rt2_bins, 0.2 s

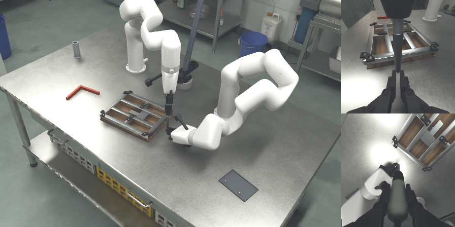R 399 205 1015, 1 0 -100, -70 -72 -1, 31. L 402 230 813, -8 -91 -41, -100 9 0, 8. Camera 1370 960 1989, -60 -46 -66, -63 78 3

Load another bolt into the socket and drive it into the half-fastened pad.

0 128 128 128 128 128 128 255 128 128 128 128 128 128 213
